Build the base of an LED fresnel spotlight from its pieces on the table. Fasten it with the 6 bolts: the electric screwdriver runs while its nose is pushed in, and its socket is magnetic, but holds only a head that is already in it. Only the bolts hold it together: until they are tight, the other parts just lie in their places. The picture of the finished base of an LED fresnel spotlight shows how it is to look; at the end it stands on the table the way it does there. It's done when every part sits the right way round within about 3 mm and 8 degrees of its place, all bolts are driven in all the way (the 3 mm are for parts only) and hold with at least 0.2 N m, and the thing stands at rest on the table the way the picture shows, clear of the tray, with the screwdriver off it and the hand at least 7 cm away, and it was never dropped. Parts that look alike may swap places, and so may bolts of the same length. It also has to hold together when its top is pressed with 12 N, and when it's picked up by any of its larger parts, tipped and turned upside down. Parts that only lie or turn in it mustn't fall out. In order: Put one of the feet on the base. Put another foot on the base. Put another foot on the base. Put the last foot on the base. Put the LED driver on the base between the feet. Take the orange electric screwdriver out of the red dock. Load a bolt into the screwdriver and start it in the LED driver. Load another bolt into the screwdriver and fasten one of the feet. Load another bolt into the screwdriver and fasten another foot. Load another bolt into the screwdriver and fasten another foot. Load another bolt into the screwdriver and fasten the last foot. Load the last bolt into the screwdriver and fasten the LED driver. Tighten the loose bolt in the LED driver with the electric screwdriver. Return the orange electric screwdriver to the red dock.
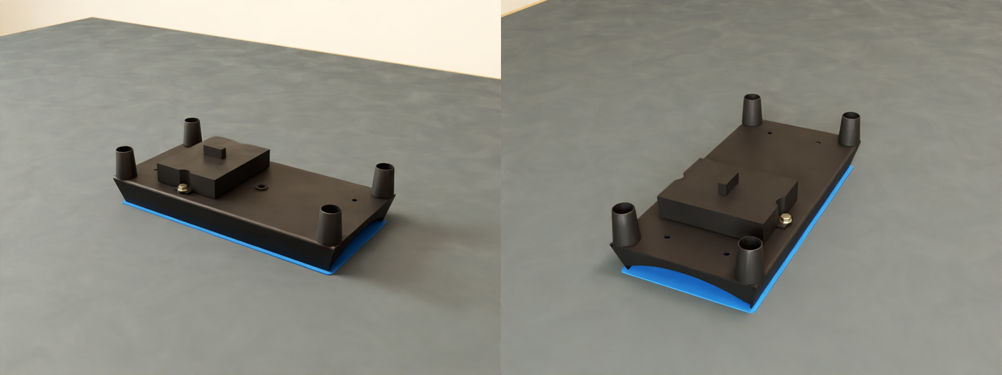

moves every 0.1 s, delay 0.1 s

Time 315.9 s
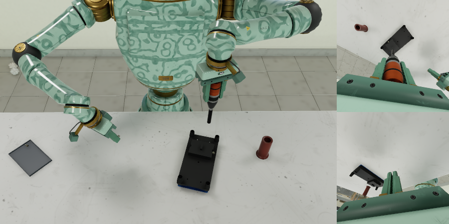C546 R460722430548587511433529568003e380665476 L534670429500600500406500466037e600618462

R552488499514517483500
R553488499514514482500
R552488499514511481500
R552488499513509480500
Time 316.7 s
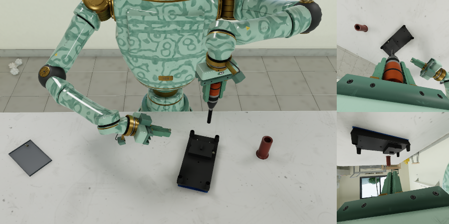C546 R505712429589542518474514596003e400681467 L534670429500600500406500466037e600618462

R548491500512504484500
R544496500509503488500
R539500502505502492500
R533501504503501496500
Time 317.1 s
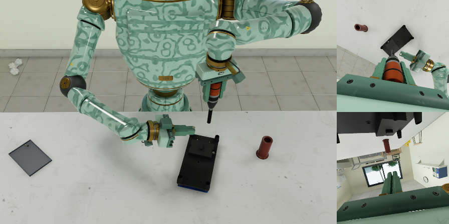C546 R526708430596519520480502598003e417691467 L534670429500600500406500466037e600618462

R524502504
R515502503
R507501502 L500498501
hold
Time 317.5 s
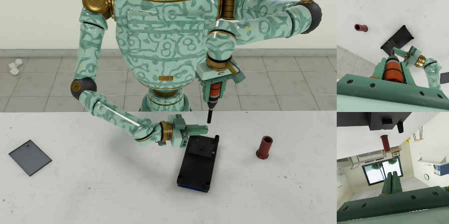C546 R535709431597516519480501598003e426694466 L534670429500600500406500466037e600618462

hold
hold
L500499501
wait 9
L499500501
L499505502
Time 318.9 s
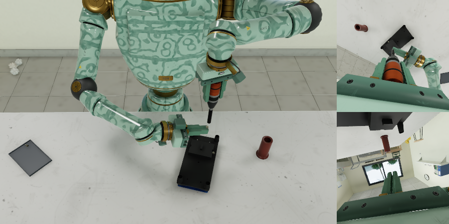C546 R535709431597516519480501598003e426694466 L534670429500600500406500466037e600618462

L499509503
L499511504
L499510504
L500507502
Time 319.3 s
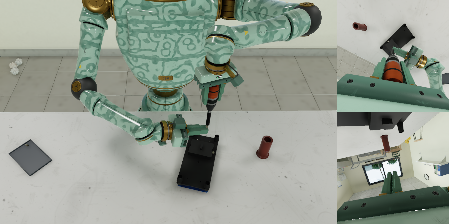C546 R535709431597516519480501598003e426694466 L534675430500600500406500466037e600620461

L500504501
L500504501
L500503501
hold
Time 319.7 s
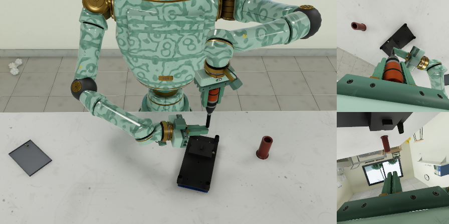C546 R535710431597517519480501598003e426694466 L534677430500600500406500466037e601622461

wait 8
R500498501500500499500
L500500501500501500500
L501500500500504500500
L501500500500509500500
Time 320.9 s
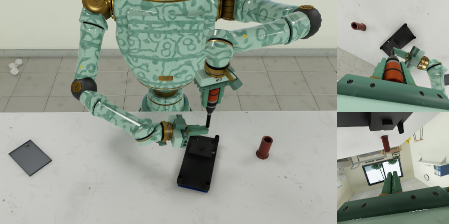C546 R535709431597517519481501598003e426694466 L534677430500600500406500466037e601622461

L501499501500519500500
L501499502499528499500
L500500503499532499500
L499500502500533500500e499514496
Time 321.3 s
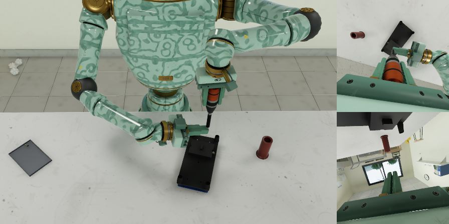C546 R536709431597516519480501598003e426694466 L534677431500600500400500494037e601625461

Re499498499 L498500501501534500500
L498500499500533500500
L499499499500533500500
L501500500500533500500
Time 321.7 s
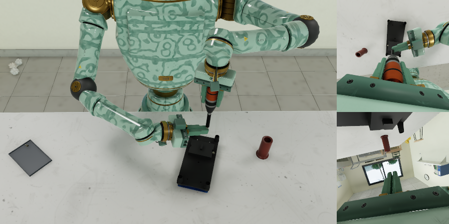C546 R535709431597516519480501598003e426693466 L534677431500600500410500544037e601630459

L501500500499528500500
L501500501499520500500e500511499
L501499501499508499500
L500499501500497499500
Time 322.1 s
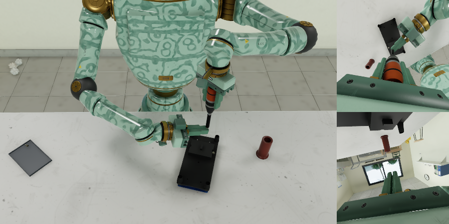C546 R536709431597516519481501598003e426693466 L534677432499600500436499577037e601635459

L500498501500495499500
hold
hold
hold
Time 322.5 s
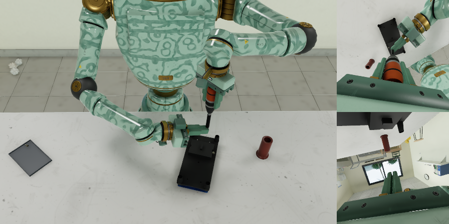C546 R536709431597516519480501598003e426693466 L534677432499600500433500575037e601635459

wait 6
R499500500500500500521
hold
hold
hold
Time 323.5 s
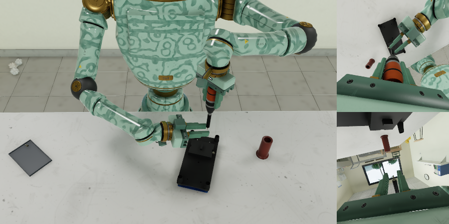C546 R535709431597516519480501598024e426693466 L534677432500600500433500574037e601634459

R500500501
R502506501
R504514501
R506516501
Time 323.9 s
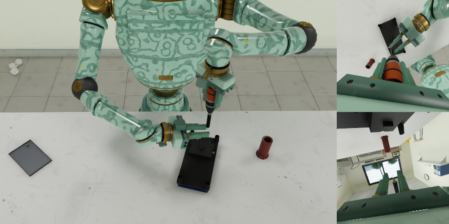C546 R536711431597516519480501598024e427694466 L534677432500600500433500575037e601634459

R506515502
R504509502
R501504501
hold
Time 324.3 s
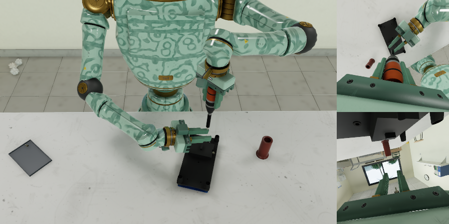C546 R538717431597516519480501598024e431696468 L534677432500600500433500575037e601634459

hold
hold
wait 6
R498499501 L499497500
R491499500 L499491499
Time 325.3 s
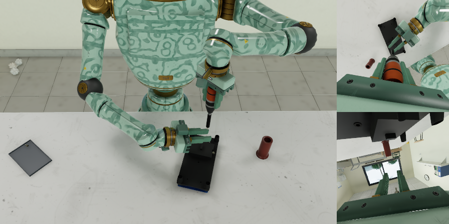C546 R538717431597516519480501598024e431696468 L534677432500600500433500575037e601634459

R481500499500500501500 L497486497
R467501498500500505500 L488496488
R456502498499500509500 L478510477
R450505501499499515500 L474520470
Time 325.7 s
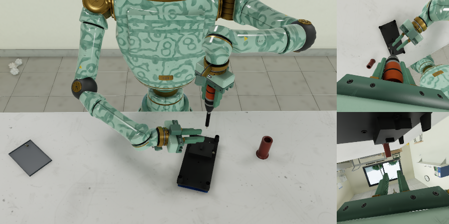C546 R532717431597518519481500598024e423695469 L533674430500600500433500575037e598632457

R448507504500498520503 L474524468
R448507506500499523500 L474525468
R447506507499499525495 L474526469
R446506507499498525500 L475526471
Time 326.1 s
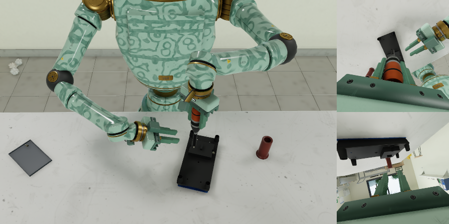C546 R507720432587545519481496598027e404683467 L521685415500600501433500574037e583640450

R446506507500498526500 L478527474
R446506506500499526500 L484529480
R445506506499500525500 L491528488
R443506508500500524500 L495523494e492519501
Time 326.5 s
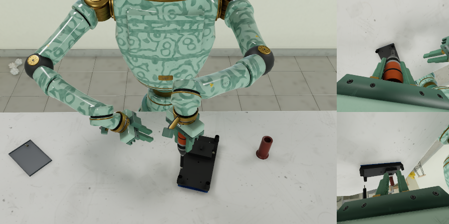C546 R483723434564574519482490598022e391668467 L512697403500600501433500574037e569648447

R444505508500500523503 L498514499
R443505507500501522500 L500507500
R443505507500501521496
R443505508500502520500
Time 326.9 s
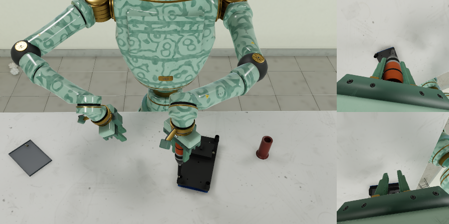C546 R459725437536591518488486598025e383658471 L510705402500600500433500574037e566654448

R443504508500503519500
R444503507500504517500
R443502506500504516500
R445502506500504515500e488489517
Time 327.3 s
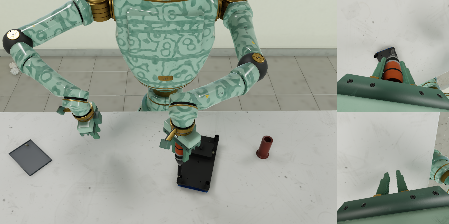C546 R434727440511598516497484599019e376652478 L510705402500600500433500574037e566654448

R446502507500505514503
R447501507499506512500
R448502507499506511494
R448502507499506510500
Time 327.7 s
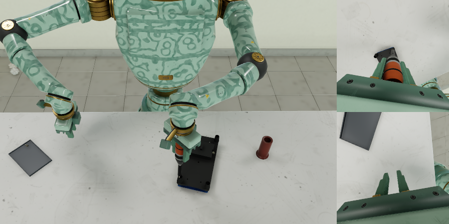C546 R410728443493599515508485599022e370649487 L510705402500600500433500574037e566654448

R447502507498507509500
R447502507498508508500
R449501507498507508500
R448501507498507508500
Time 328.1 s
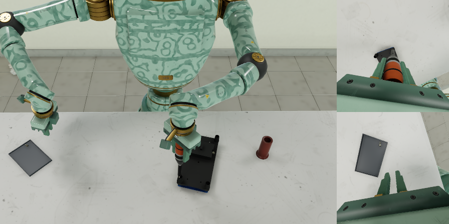C546 R387730446482597515520489597016e365648497 L510705402500600500433500574037e566654448

R447502507498507508503
R450506506498507507500
R456510505497506507500
R467518504498505505500
